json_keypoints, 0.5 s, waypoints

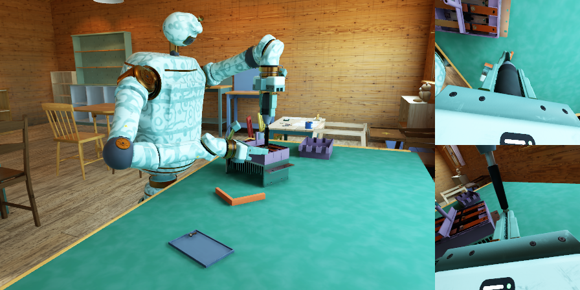R 494 -87 160, 69 70 -17, 71 -70 -1, 4. L 502 -80 297, -1 -1 -100, 84 -54 -1, 37. Base. Camera 800 -1144 445, -41 88 -23, 91 41 -1
{"right": {"points": [410.6, -171.5, 180.8, 485.4, -79.1, 160.3, 502.1, -95.7, 160.1]}, "left": {"points": [503.8, -78.6, 417.4, 525.9, -95.1, 297.2, 478.3, -64.4, 297.6]}, "base": [0.0, 0.0, 0.000]}

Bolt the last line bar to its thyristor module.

{"right": {"points": [410.4, -171.5, 180.8, 486.5, -80.4, 160.3, 500.7, -94.5, 160.2]}, "left": {"points": [502.2, -79.2, 413.9, 519.7, -93.7, 293.8, 481.2, -66.9, 294.1]}, "base": [0.1, 0.0, 0.000]}
